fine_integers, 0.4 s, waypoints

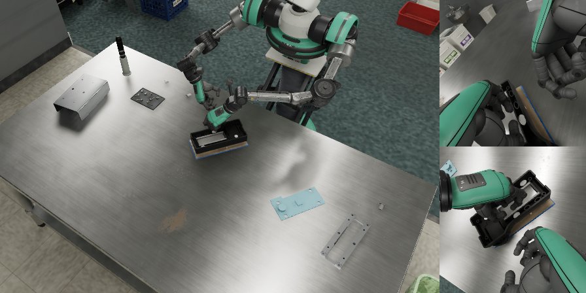R 483 -152 137, -59 60 -54, 74 13 -66, 15, tips 17 26 106, 17 69 108, 6 43 74, -10 40 66, -22 39 60. L 585 -100 90, -11 -9 -99, -76 65 3, 5, tips 17 -31 104, 19 -60 104, 7 -43 71, -10 -40 63, -21 -39 57. Base. Camera 1529 556 1349, -53 -35 -77, -55 83 -1
48312,-15224,13701,-16081,-14163,559,1546,1704,2556,10637,1705,6862,10760,623,4342,7408,-973,4003,6621,-2167,3931,5991,58496,-9988,9010,12639,-27224,446,549,1732,-3128,10383,1865,-6013,10363,651,-4340,7143,-976,-3985,6346,-2106,-3909,5709,0,0,0

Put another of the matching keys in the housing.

46978,-20664,16986,-20378,-11012,2157,1565,1698,2543,10638,1726,6881,10749,623,4348,7389,-975,3994,6574,-2155,3981,5928,58492,-10068,9382,12612,-27230,427,1833,1671,-2349,10587,1676,-7030,10752,648,-4349,7385,-981,-3994,6583,-2136,-3910,5936,-3,-1,-1
